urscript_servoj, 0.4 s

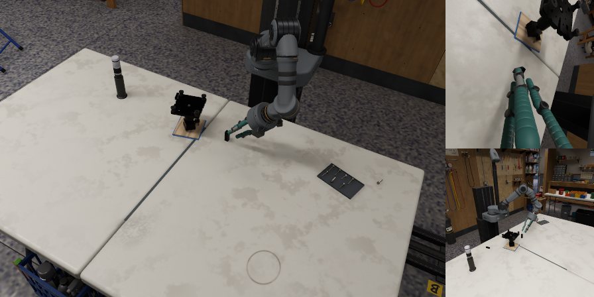R joints -7 -27 43 106 -53 76 44, 492 38 71, -10 -64 -76, -13 -75 64, 29. Torso joints 675. Base. Camera 1529 473 1098, -64 -30 -71, -46 89 4
servoj([-0.1170, -0.4756, 0.7474, 1.8570, -0.9191, 1.3308, 0.7749])
rq_move(198)
set_torso([0.675])
set_base([0.000, 0.000, 0.0000])

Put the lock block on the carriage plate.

servoj([-0.1055, -0.5030, 0.7781, 1.9026, -0.9367, 1.2559, 0.8315])
rq_move(199)
